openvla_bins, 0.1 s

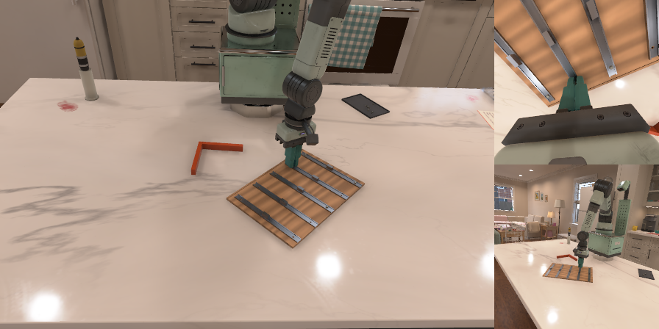R 124 -9 1018, -4 78 62, -88 27 -39, 4. Camera 649, 4 -78 -62

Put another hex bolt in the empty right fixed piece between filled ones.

128 127 128 128 128 128 0
